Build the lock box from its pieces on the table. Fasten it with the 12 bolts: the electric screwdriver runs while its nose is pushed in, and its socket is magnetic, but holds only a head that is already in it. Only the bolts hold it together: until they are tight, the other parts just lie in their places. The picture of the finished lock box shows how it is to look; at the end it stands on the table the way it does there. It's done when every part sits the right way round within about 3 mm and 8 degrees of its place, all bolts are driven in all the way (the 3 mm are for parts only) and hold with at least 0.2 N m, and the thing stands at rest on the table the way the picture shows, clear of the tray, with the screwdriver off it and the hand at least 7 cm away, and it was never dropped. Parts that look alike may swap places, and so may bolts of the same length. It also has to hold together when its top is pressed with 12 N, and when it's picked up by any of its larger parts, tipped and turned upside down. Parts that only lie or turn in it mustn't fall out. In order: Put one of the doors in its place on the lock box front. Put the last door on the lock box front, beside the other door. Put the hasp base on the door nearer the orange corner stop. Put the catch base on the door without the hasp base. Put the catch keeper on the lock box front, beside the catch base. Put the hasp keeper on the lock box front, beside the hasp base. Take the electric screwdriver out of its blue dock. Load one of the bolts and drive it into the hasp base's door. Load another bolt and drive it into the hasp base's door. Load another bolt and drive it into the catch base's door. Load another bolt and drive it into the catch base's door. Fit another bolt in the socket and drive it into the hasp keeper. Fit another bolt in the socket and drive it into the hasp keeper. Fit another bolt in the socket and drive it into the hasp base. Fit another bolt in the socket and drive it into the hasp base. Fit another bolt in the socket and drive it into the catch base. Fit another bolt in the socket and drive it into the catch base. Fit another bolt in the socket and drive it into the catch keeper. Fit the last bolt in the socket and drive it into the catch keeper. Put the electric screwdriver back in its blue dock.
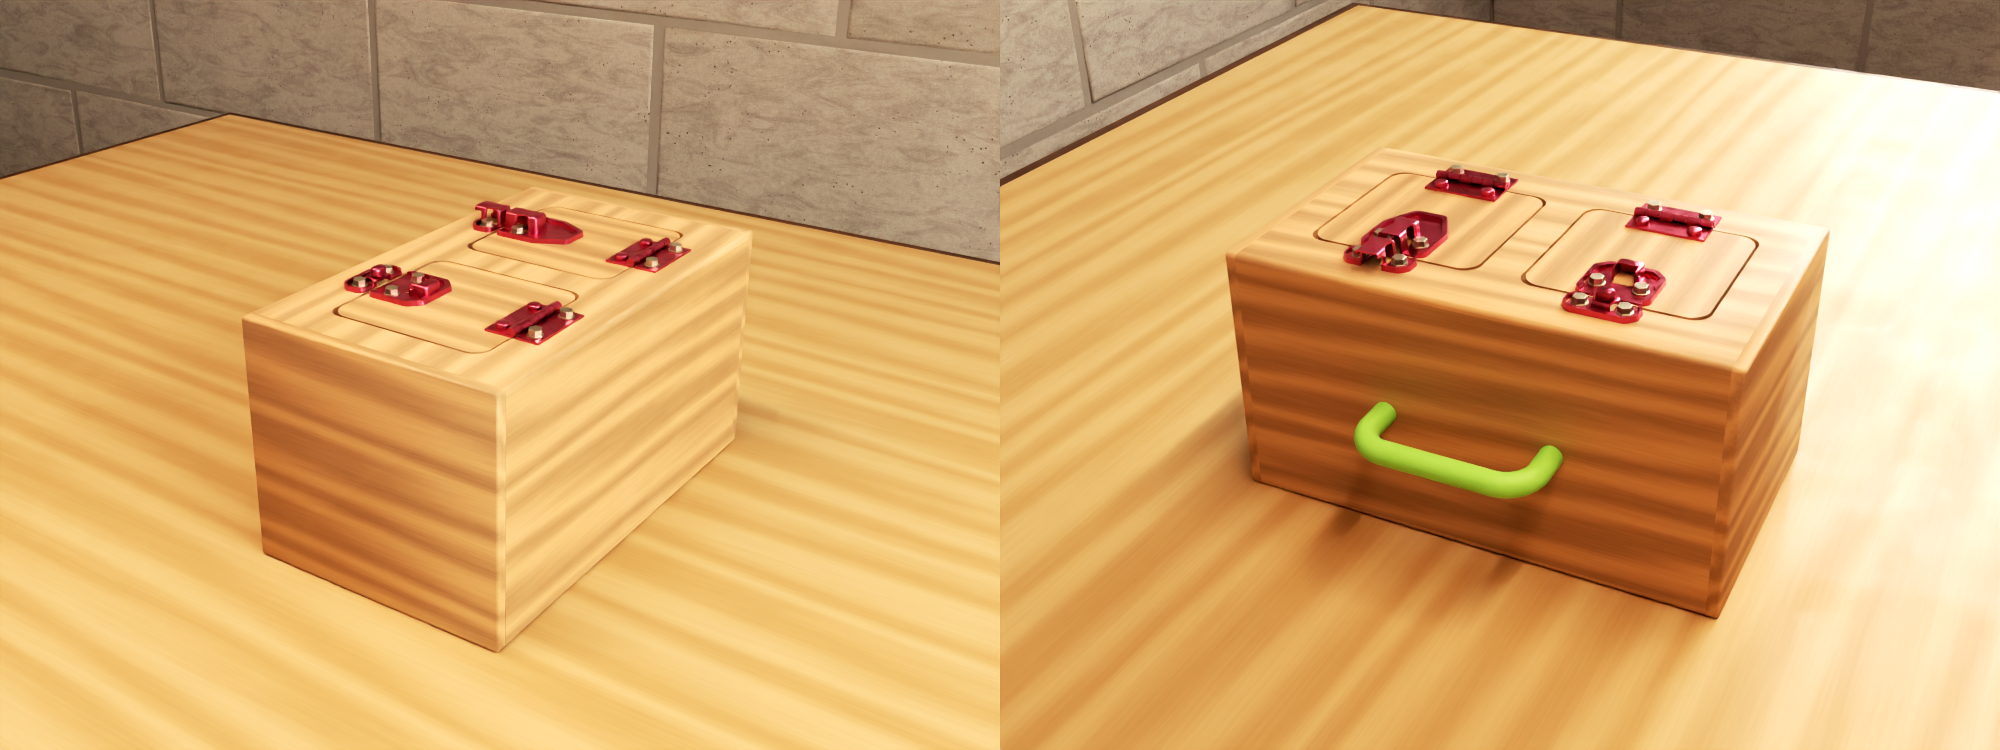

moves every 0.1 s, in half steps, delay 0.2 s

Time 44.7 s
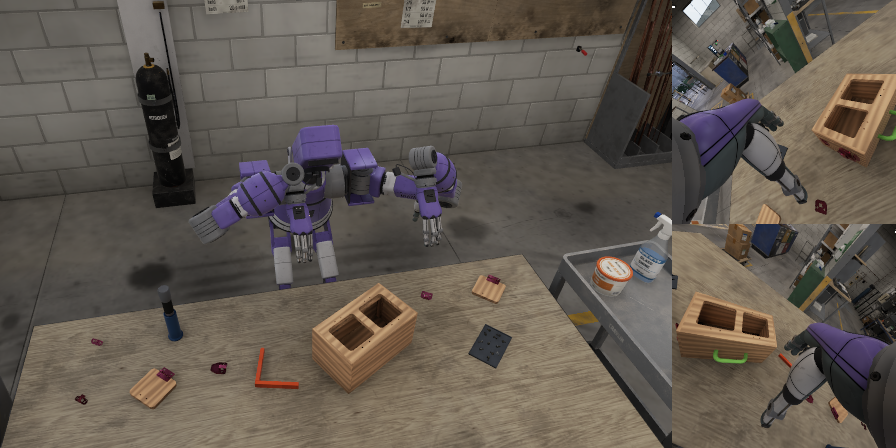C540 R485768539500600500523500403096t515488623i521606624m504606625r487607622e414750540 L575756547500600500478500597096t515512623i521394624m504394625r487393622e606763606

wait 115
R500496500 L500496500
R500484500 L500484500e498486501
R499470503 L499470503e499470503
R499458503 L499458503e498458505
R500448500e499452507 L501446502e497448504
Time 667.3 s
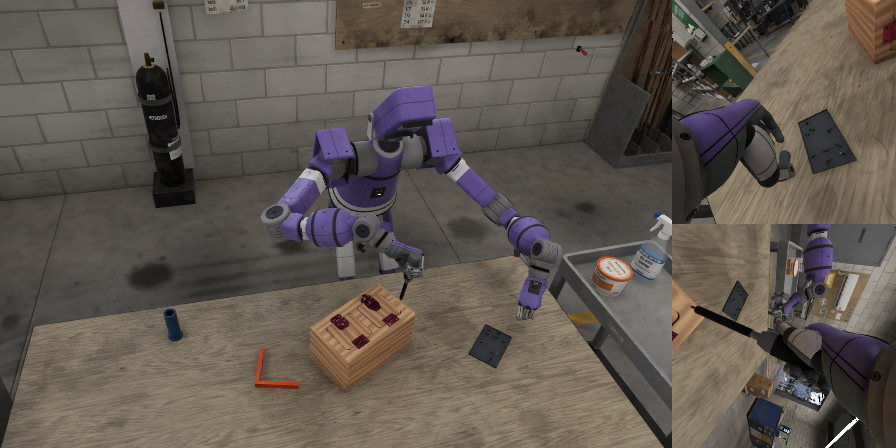C540 R565765494533545417591508541000t565596578i521530572m506527561r489524559e462756554 L657815514501600500542500591007t517469607i518438608m507457574r490460566e656781605

R473510471489480494500e491512509
R481510478491486495500
R489510490495492498500
R495506498
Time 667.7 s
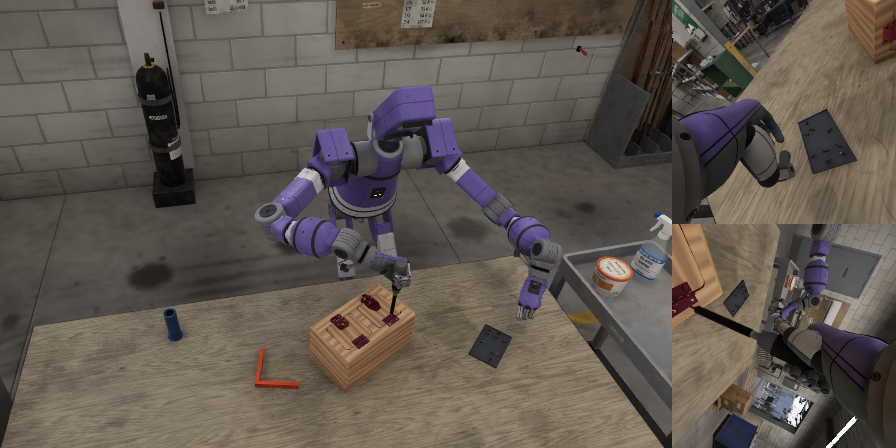C540 R558766487549535420584507554000t565596578i521530572m506527561r489524559e460759557 L657815514501600500542500591007t517469607i518438608m507457574r490460566e656781605

R498504501
hold
R500500500
hold
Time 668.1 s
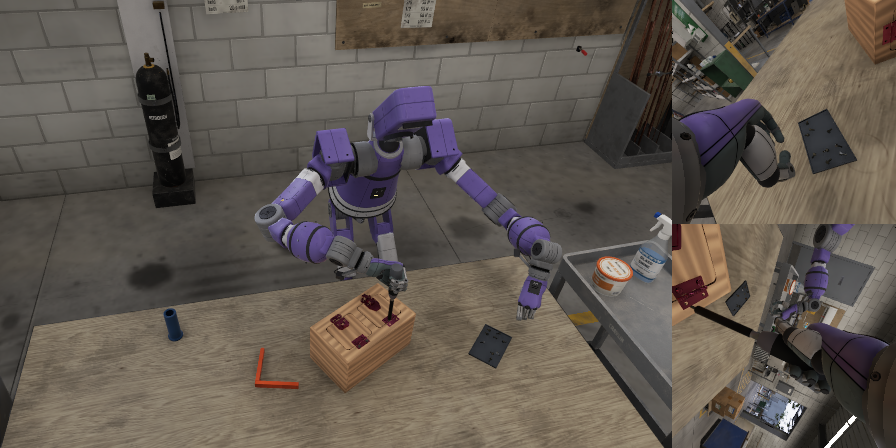C540 R557767486551533420583508556000t565596578i521530572m506527561r489524559e459761557 L657815514501600500542500591007t517469607i518438608m507457574r490460566e656781605

hold
hold
hold
hold
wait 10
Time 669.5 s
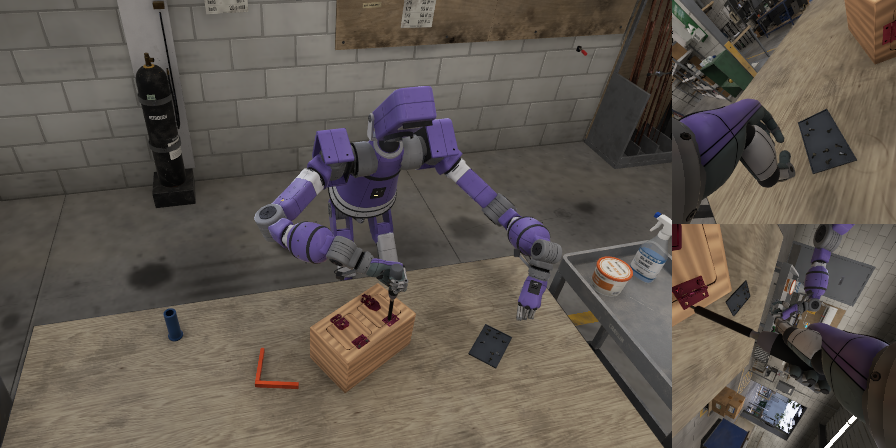C540 R557767486551533420583508556000t565596578i521530572m506527561r489524559e459761557 L657815514501600500542500591007t517469607i518438608m507457574r490460566e656781605

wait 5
R503500501
R504502500
R504504500
R503504501
R503506501
R501508502
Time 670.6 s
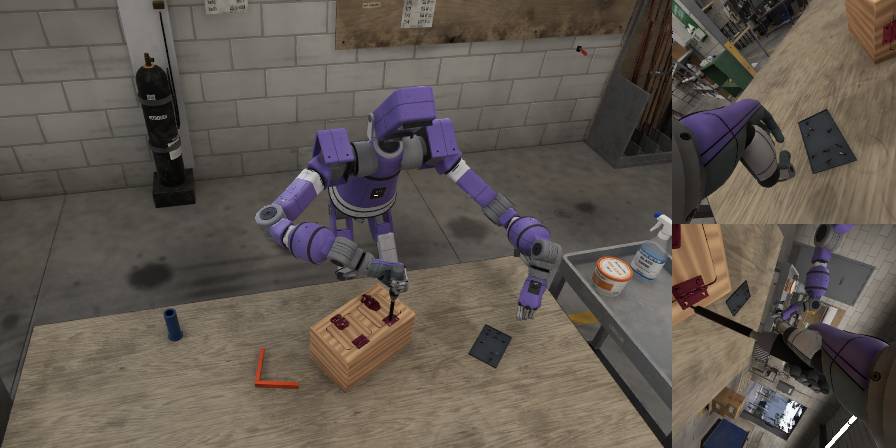C540 R558768486551533420583508556000t565596578i521530572m506527561r489524559e460761557 L657815514501600500542500591007t517469607i518438608m507457574r490460566e656781605

R500508500
R500506500
R500506500
R500504500
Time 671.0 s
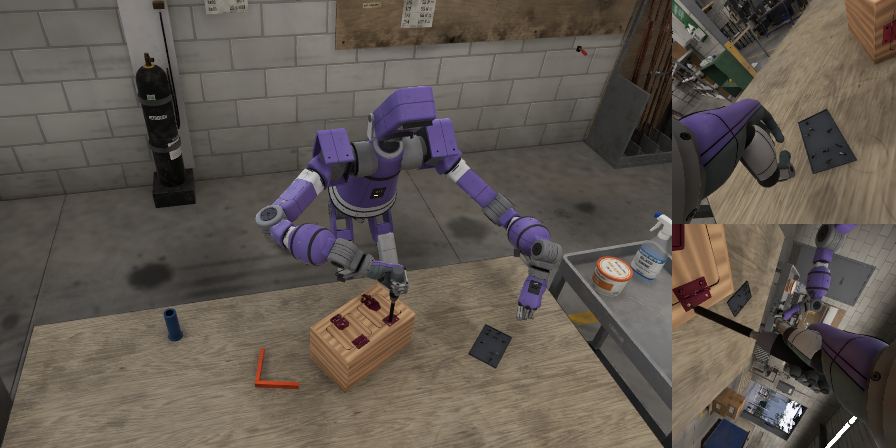C540 R558770486551533420583507556000t565596578i521530572m506527561r489524559e460762557 L657815514501600500542500591007t517469607i518438608m507457574r490460566e656781605

R500502500
R500502500
R500504500
R500504500
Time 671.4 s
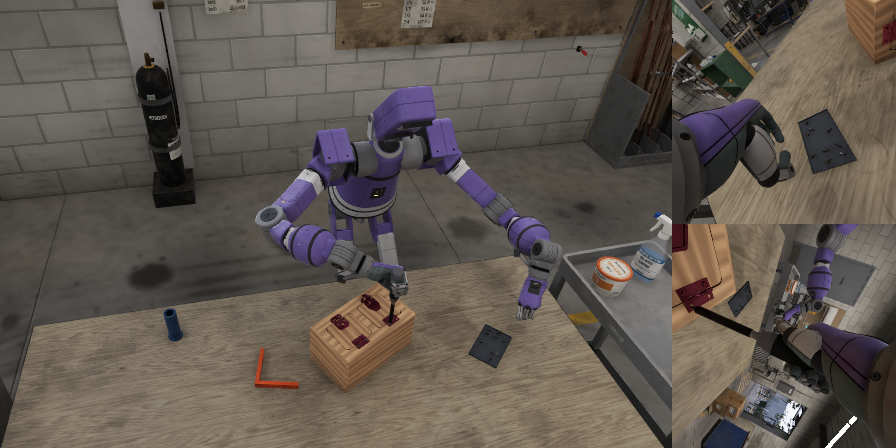C540 R558771486551533420583508556000t565596578i521530572m506527561r489524559e460762557 L657815514501600500542500591007t517469607i518438608m507457574r490460566e656781605

R500504500
R500504500
R500504500
R500504500
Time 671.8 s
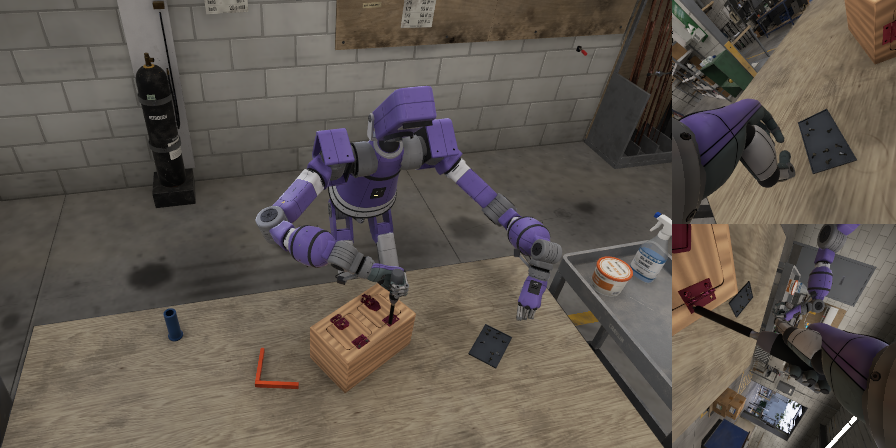C540 R558772486551533421583507556000t565596578i521530572m506527561r489524559e460763557 L657815514501600500542500591007t517469607i518438608m507457574r490460566e656781605

R500498500
hold
hold
hold
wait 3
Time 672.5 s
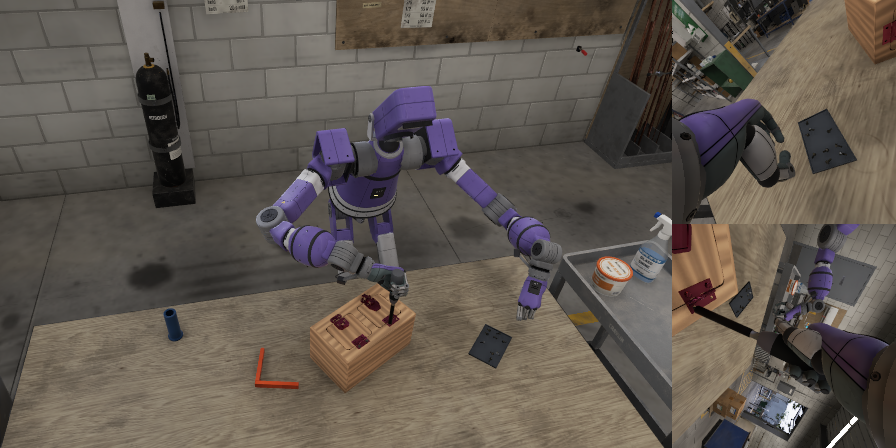C540 R558772486551533421583507556000t565596578i521530572m506527561r489524559e460763557 L657815514501600500542500591007t517469607i518438608m507457574r490460566e656781605

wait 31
R498500501
R497502499
hold
R501502497
hold
R503502501
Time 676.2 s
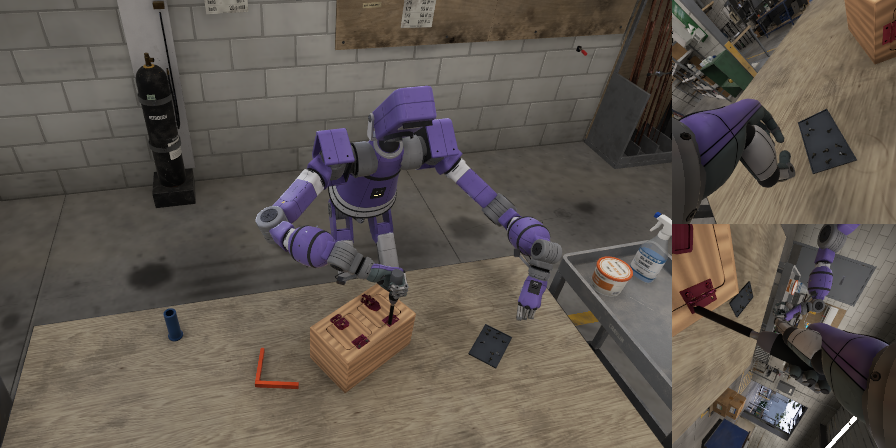C540 R558772486551533421583507556000t565596578i521530572m506527561r489524559e460763557 L657815514501600500542500591007t517469607i518438608m507457574r490460566e656781605

R502500504
hold
R499500503
R496502502
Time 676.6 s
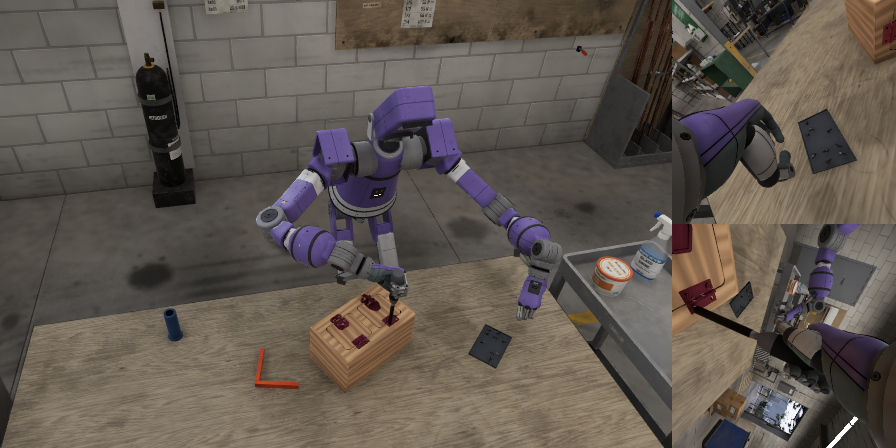C540 R558772486551533421583508556000t565596578i521530572m506527561r489524559e460763557 L657815514501600500542500591007t517469607i518438608m507457574r490460566e656781605

R496500500
R496500497
R500500496
R503500496
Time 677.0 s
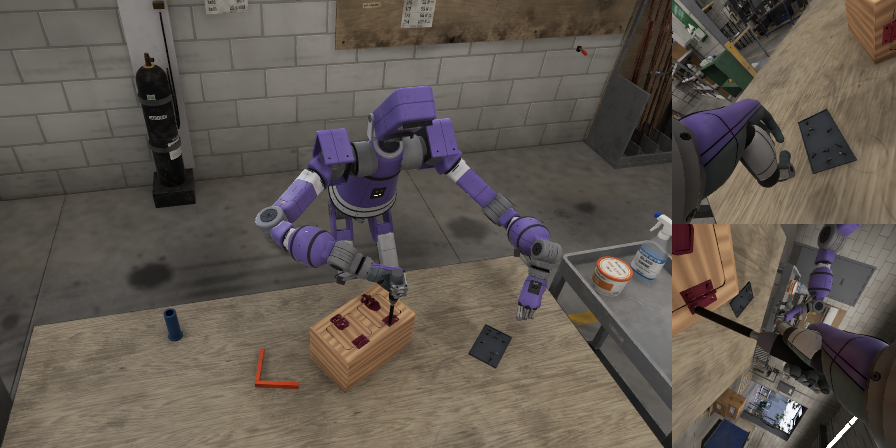C540 R558772486551533421583507556000t565596578i521530572m506527561r489524559e460763557 L657815514501600500542500591007t517469607i518438608m507457574r490460566e656781605

R504500498
R504500500
R504500503
R501498506
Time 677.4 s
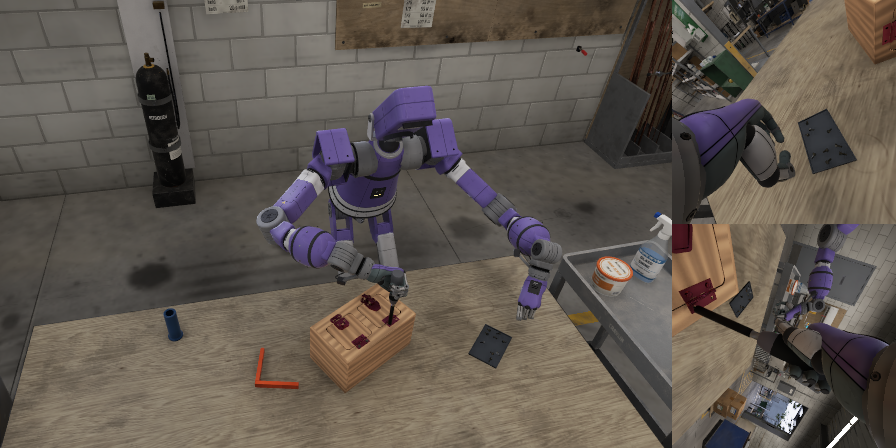C540 R559772485551534421583507556000t565596578i521530572m506527561r489524559e461763557 L657815514501600500542500591007t517469607i518438608m507457574r490460566e656781605

R498498505
R495500503
hold
R499500498
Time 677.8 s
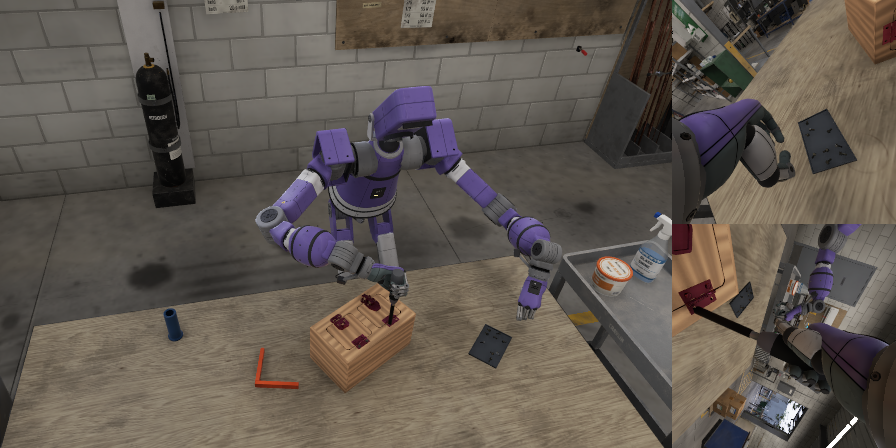C540 R558772486551533420582508556000t565596578i521530572m506527561r489524559e460763557 L657815514501600500542500591007t517469607i518438608m507457574r490460566e656781605

R501500497
hold
hold
hold
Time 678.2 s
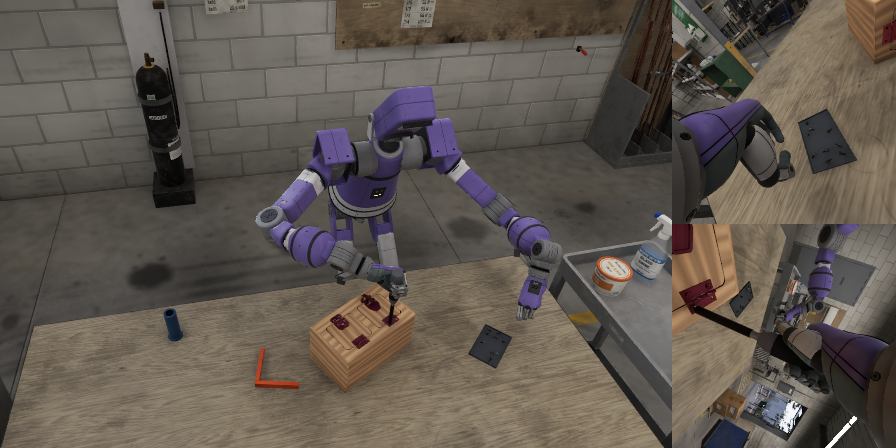C540 R558772486551533421583507556000t565596578i521530572m506527561r489524559e460763557 L657815514501600500542500591007t517469607i518438608m507457574r490460566e656781605

hold
Re553608510
hold
hold
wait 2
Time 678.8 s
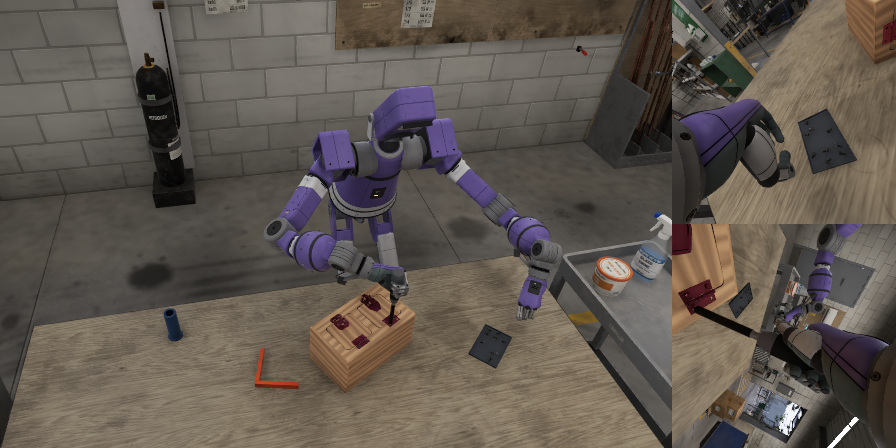C540 R558772486551533421582507556000t565596578i521530572m506527561r489524559e467777558 L657815514501600500542500591007t517469607i518438608m507457574r490460566e656781605

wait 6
R500500500
R500504500
R500508500
hold
R502510499498500501500
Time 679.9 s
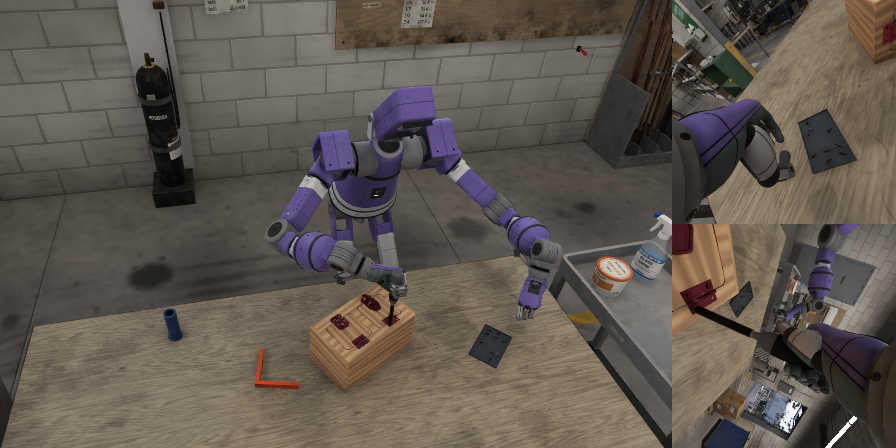C540 R558772486551533420583507556000t565596578i521530572m506527561r489524559e467777559 L657815514501600500542500591007t517469607i518438608m507457574r490460566e656781605

hold
R500508500
R499510498499498498500
hold
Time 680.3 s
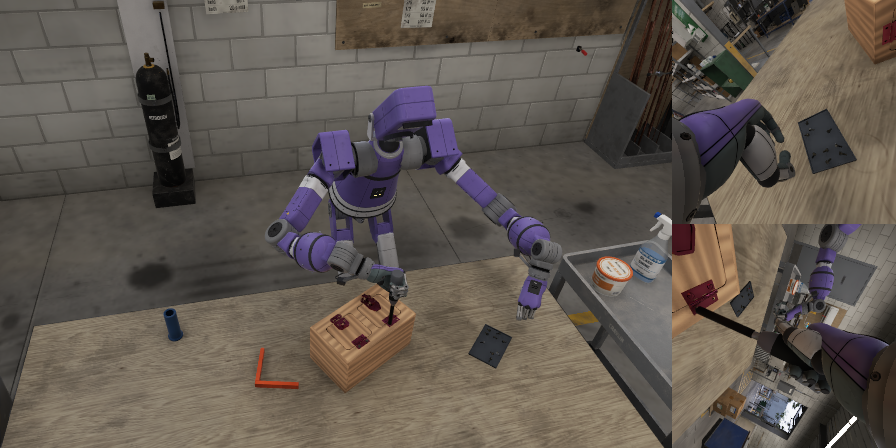C540 R558773486550533420583508556000t565596578i521530572m506527561r489524559e467777559 L657815514501600500542500591007t517469607i518438608m507457574r490460566e656781605

R502510499497500499500
hold
hold
hold
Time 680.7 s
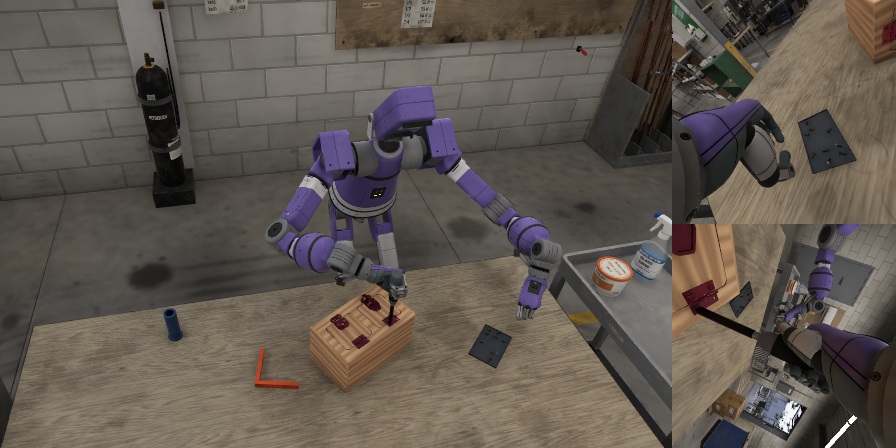C540 R558773486551533420583507556000t565596578i521530572m506527561r488524559e467778559 L657815514501600500542500591007t517469607i518438608m507457574r490460566e656781605

hold
R499510498
hold
hold
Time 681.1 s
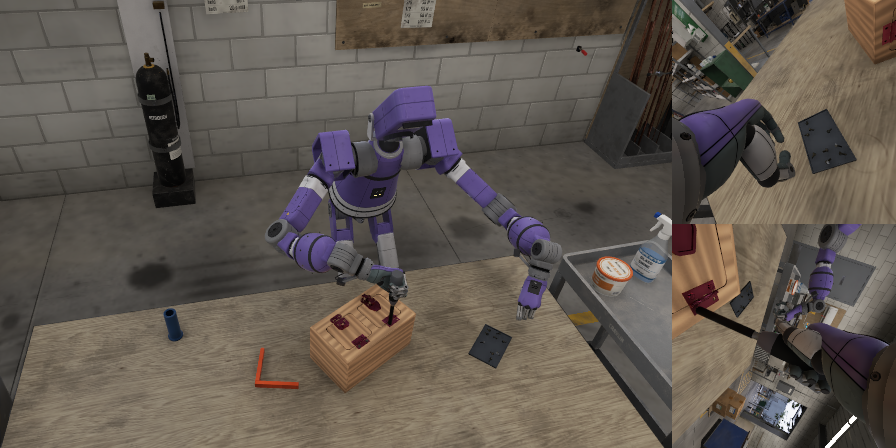C540 R558773486551533420583507556000t565596578i521530572m506527561r488524559e467778559 L657815514501600500542500591007t517469607i518438608m507457574r490460566e656781605

R502510499
hold
hold
hold
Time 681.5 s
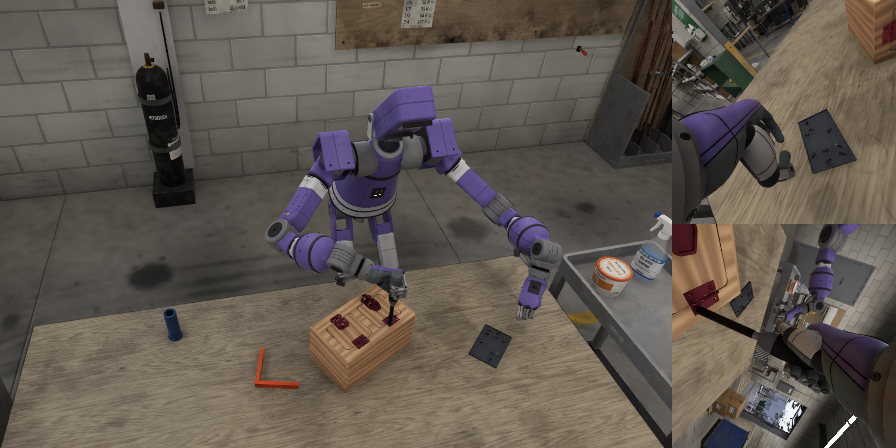C540 R558773486551533420583507556000t565596578i521530572m506527561r488524559e467778559 L657815514501600500542500591007t517469607i518438608m507457574r490460566e656781605

hold
R502510499
hold
hold
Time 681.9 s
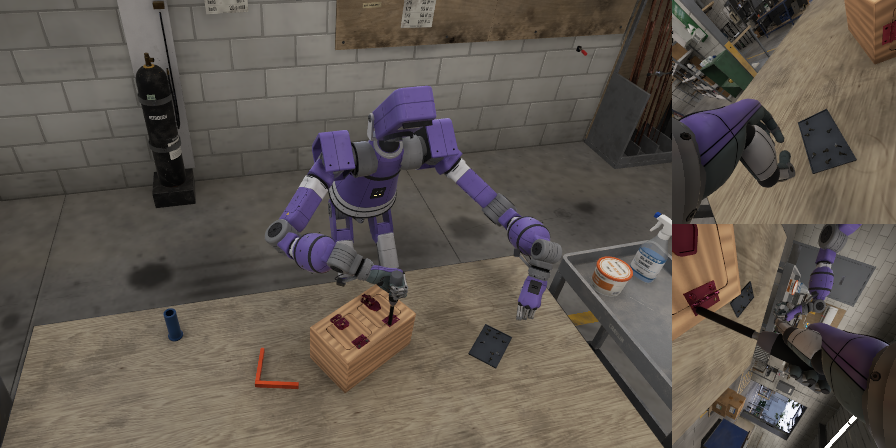C540 R558773486551533420583507556000t565596578i521530572m506527561r488524559e467778559 L657815514501600500542500591007t517469607i518438608m507457574r490460566e656781605

hold
R501510497
hold
hold
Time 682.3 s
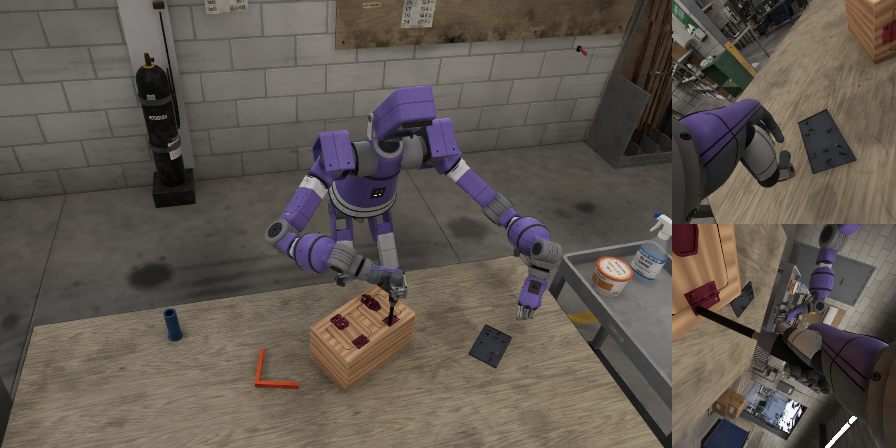C540 R558774486551533420583507556000t565596578i521530572m506527561r488524559e467778559 L657815514501600500542500591007t517469607i518438608m507457574r490460566e656781605

hold
R502510499
hold
hold
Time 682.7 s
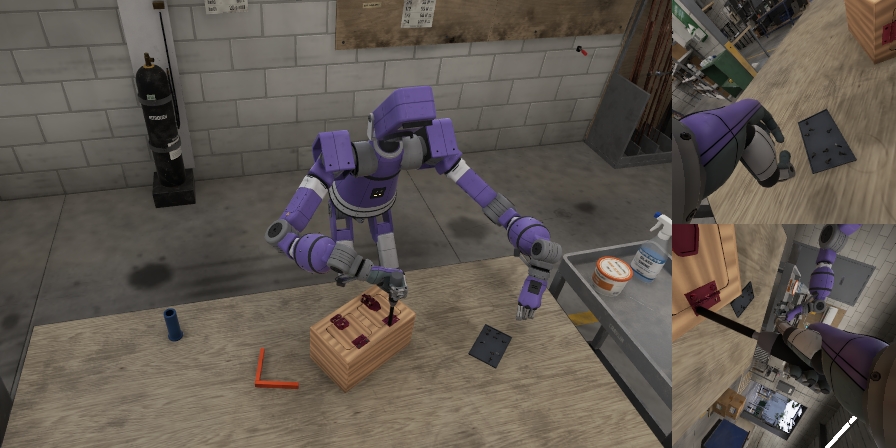C540 R558774486551533421582507556000t565596578i521530573m506527562r488525559e467778559 L657815514501600500542500591007t517469607i518438608m507457574r490460566e656781605

hold
hold
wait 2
Re548564513
hold
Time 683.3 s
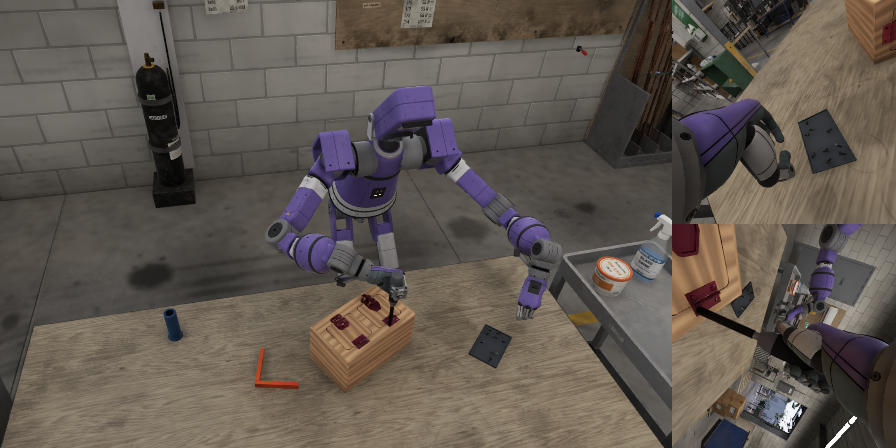C540 R558774486551533420583507556000t565596578i521530572m506527561r488524559e467778559 L657815514501600500542500591007t517469607i518438608m507457574r490460566e656781605

hold
R499508498
hold
hold
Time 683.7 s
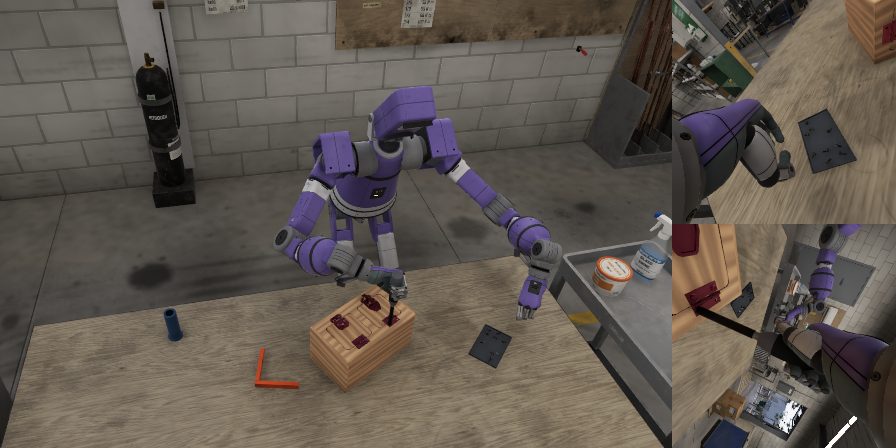C540 R558774486551533421583507556000t565596578i521530572m506527561r488524559e473785560 L657815514501600500542500591007t517469607i518438608m507457574r490460566e656781605

hold
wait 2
R499504498i500500495m499503498r500503495
R502500499498500501500i500500496
R502494499
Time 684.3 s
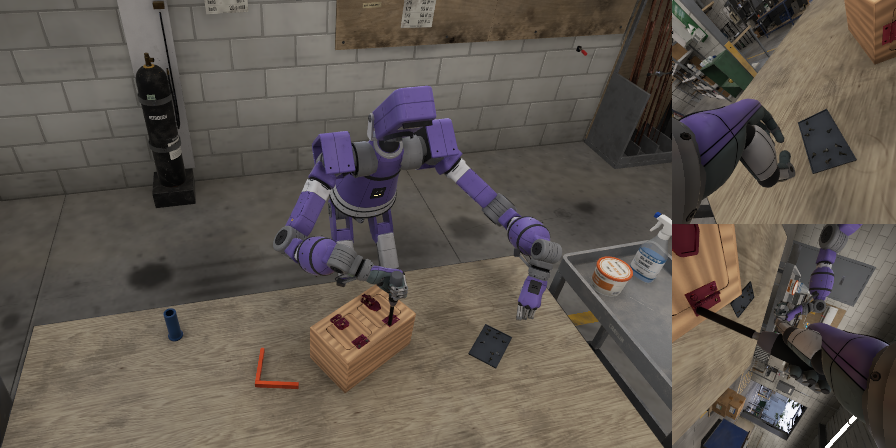C540 R558774486551533420583507556000t565596578i521530572m506527561r488524559e473785560 L657815514501600500542500591007t517469607i518438608m507457574r490460566e656781605

R502486499500498500500m500503499r501502496
R500472500i501500496
R500460500
R501468502i500499497m499502498
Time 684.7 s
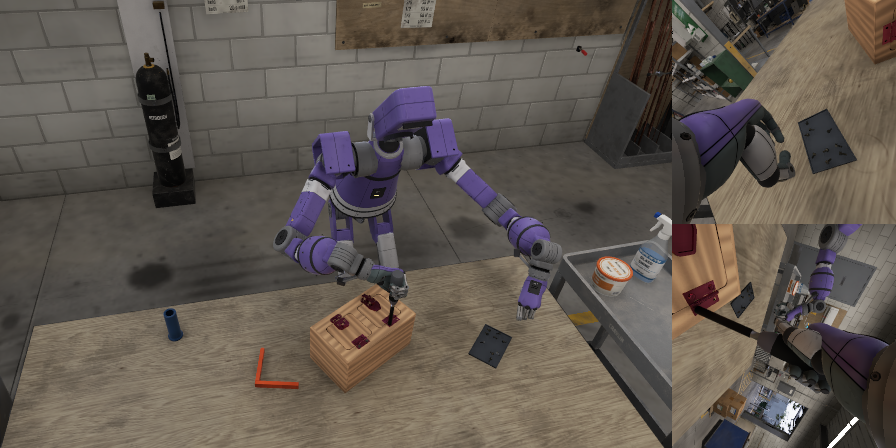C540 R558772486551533421582507556000t565596578i521530573m506527561r489525559e474784559 L657815514501600500542500591007t517469607i518438608m507457574r490460566e656781605

R500476500
R500486500
Rr500502496
hold
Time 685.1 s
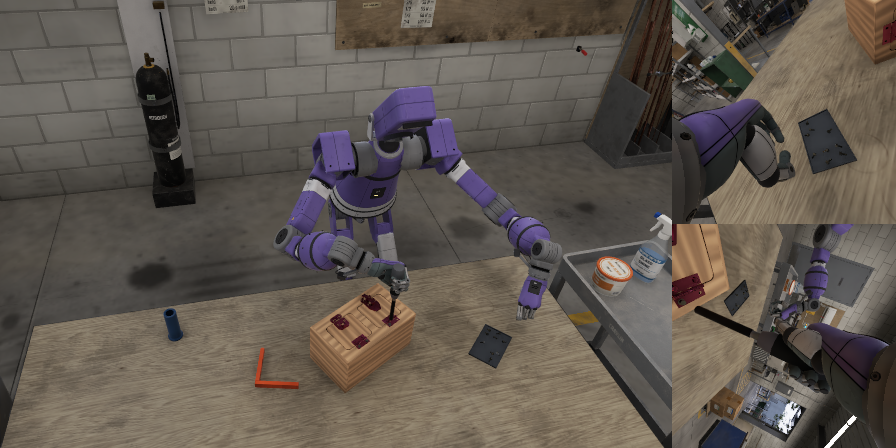C540 R558766486552533421582507557000t565596578i521530573m506527561r489524559e474781557 L657815514501600500542500591007t517469607i518438608m507457574r490460566e656781605

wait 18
R498498501 L501500502500498500500
R498494501 L504502503500496500500
R499488503503502501500 L507502506501490502500
R502484508503506501500 L512504508501482502500
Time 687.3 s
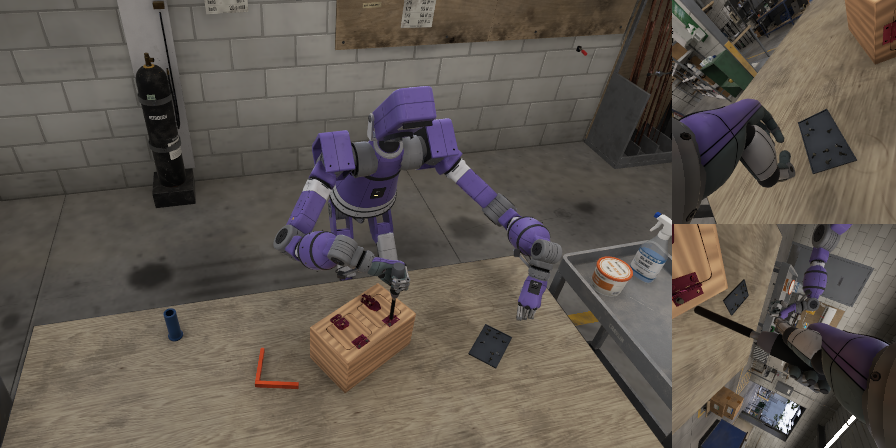C540 R558765486552533421582507556000t565596578i521530573m506527561r489524559e474781557 L657815514501600500541500591007t517469607i518438608m507457574r490460566e656781606

R500480515501512502500 L517508512501476502500
R499478522501518502500 L521510517501470502500
R498476529500524500500 L523510520499466503500
R499478536500528500500 L525510519500464504500
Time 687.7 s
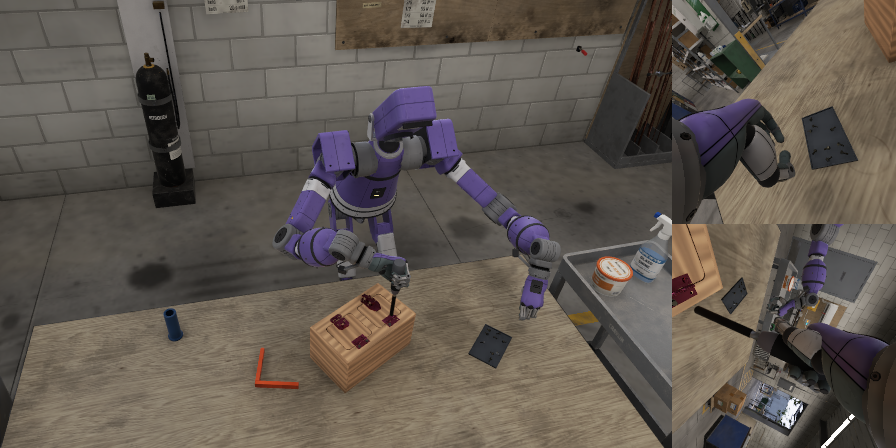C540 R558762488546534418586508551000t565596578i521530573m506527561r489524559e472780557 L660816516499600501527500596007t517469607i518438608m507457574r490460566e657783610

R502478541500532500500 L525512519500464504500
R502480541503532501500 L525512519499464503500
R502480537502530499500 L525510521501464502500
R501482530502526499500 L525510519500466504500
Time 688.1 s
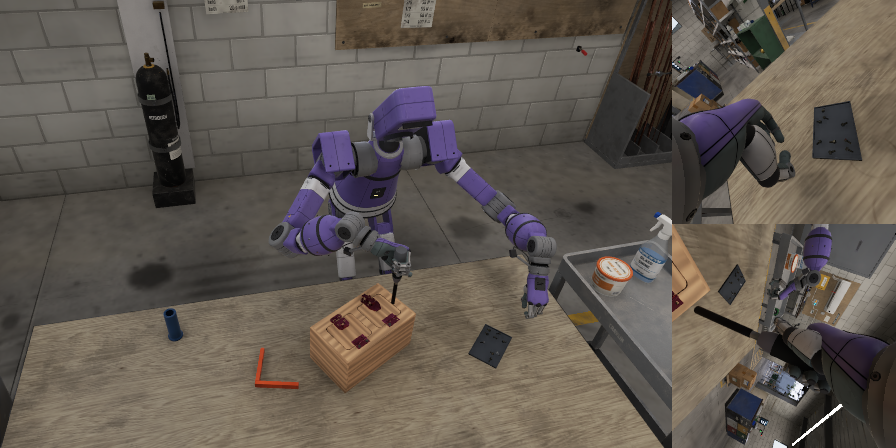C540 R557757495527533410595508531000t565596578i521530573m506527561r489524559e471780558 L665819520496600500500500600007t517469607i518438608m507457574r490460566e659786617

R499486522502522499500 L525510519500466504500
R499490516502516499500 L525510519499464503500
R499494512500508500500 L523512520499462503500
L523510520499464503500
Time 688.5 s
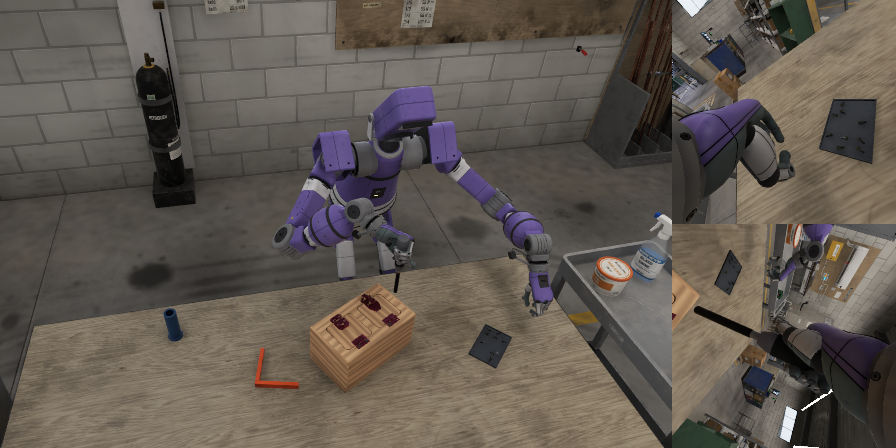C540 R557754501510533406599507513000t565596578i521530573m506527561r489524559e474780556 L671821525494600498474500597007t517469607i518438608m507457574r490460566e659788622

L523510520499464503500
L525510519499464503500
R500498500 L525512519499464503500
R500498500 L525510519496464502500
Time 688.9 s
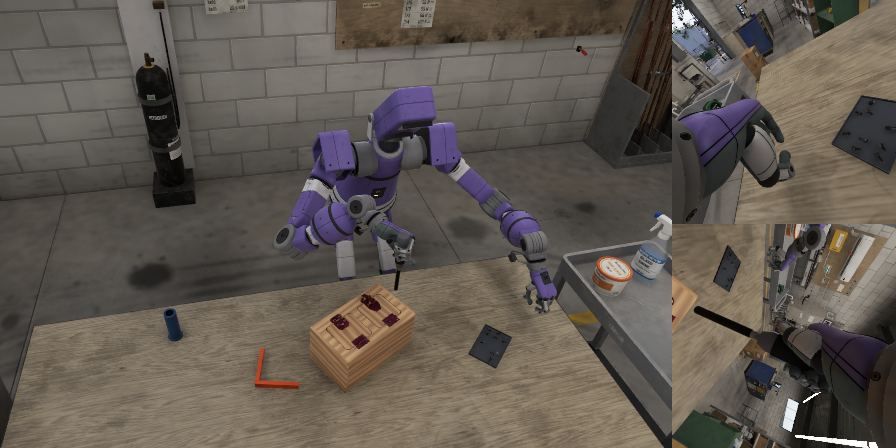C540 R556754502508533406599507511000t565596578i521530573m506527561r489524559e474780556 L676823529492600495449501586007t517469607i518438608m507457574r490460566e659790626

L523512520496464502500
L523512520499464503500
L525510519499464503500
L525510519498464501500
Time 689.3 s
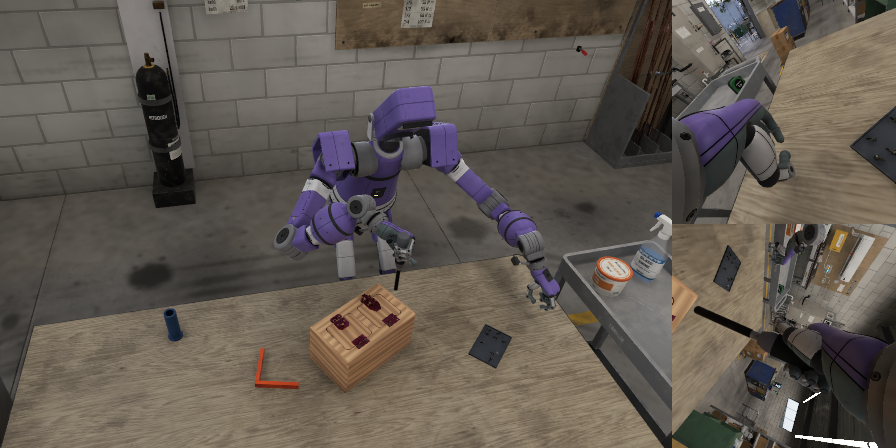C540 R556753502508533406599507511000t565596578i521530573m506527561r489524559e474780556 L681825533492599490427501569007t517469607i518438608m507457574r490460566e657793628

L523512520498464501500
L522512519496466502500
L522510519496466502500
L523512520498464501500
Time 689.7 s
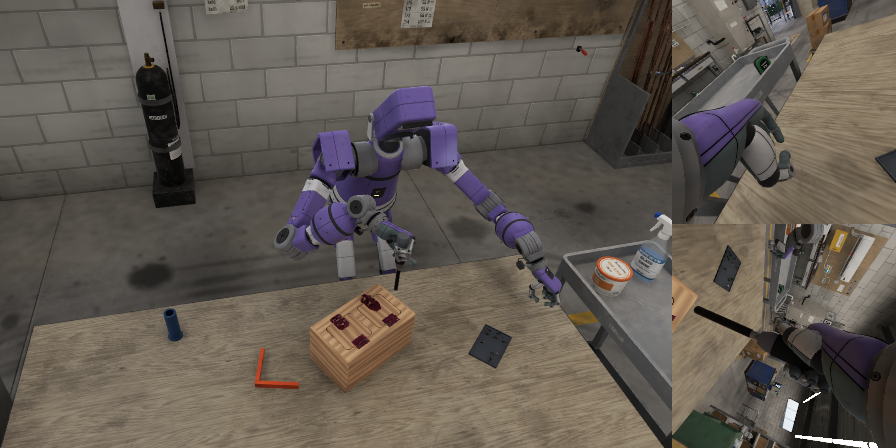C540 R556753502508533406599507511000t565596578i521530573m506527561r489524559e475780556 L687828537494599487412501547007t517469607i518438608m507457574r490460566e655795629

L523512520497464499500e494504496
L525510519497464499500
L525510521497464499500
L523512520496464500500
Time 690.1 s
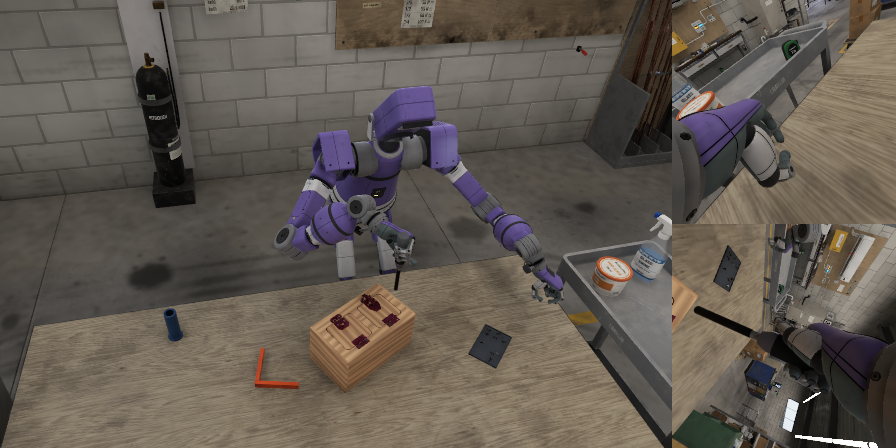C540 R556753502508533406599507511000t565596578i521530573m506527561r489524559e474780556 L692830541497598483402501521007t517469607i518438608m507457574r490460566e653797628

L522510519497464499500
L523510520497464499500
L522510519497464499500
R500498500502500499500 L522512519497464499500
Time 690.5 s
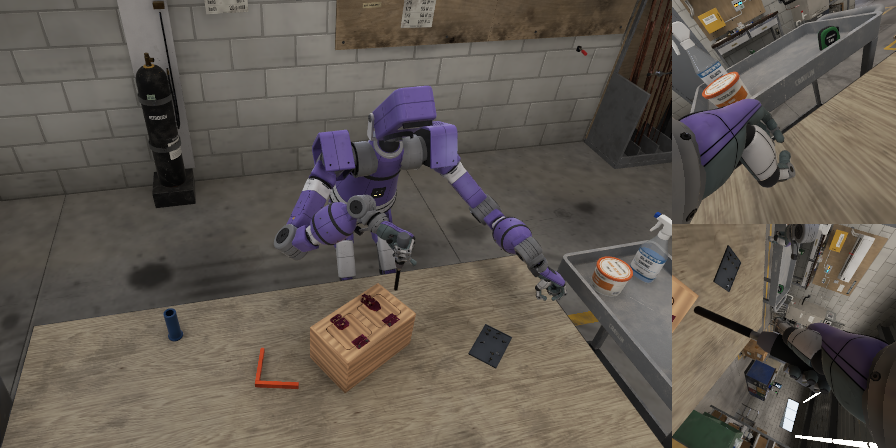C540 R556753502508533406599507511000t565596578i521530573m506527561r489524559e474780556 L697832545503598480400501494007t517469607i518438608m507457574r490460566e651799626

L522510519497464499500
L523510520497464499500
L523510520496464497500
L522510519496464497500
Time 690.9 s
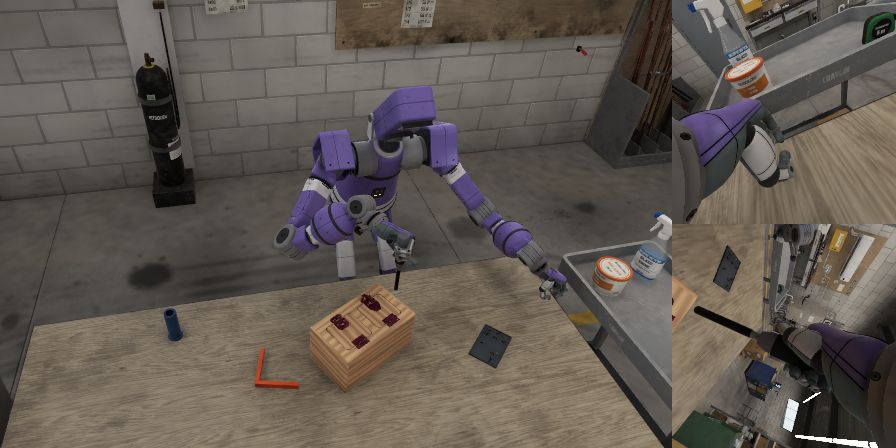C540 R556753502508533406599507511000t565596578i521530573m506527561r489525559e475780556 L703834550508597479406501467007t517469607i518438608m507457574r490460566e649799622

L522510519498464496500
L521510517499464498500
L518512516497468499500
L518508514496474497500
